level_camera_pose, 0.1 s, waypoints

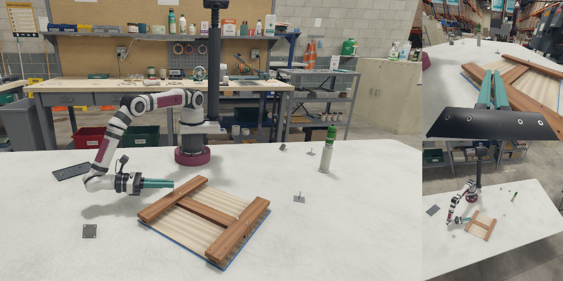R -131 450 748, 99 10 13, 14 -1 -99, 6. Camera 1278, 1 36 93, 100 -2 0
R467613437599510513514499401006

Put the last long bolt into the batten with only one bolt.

R467613437599510513514499401000
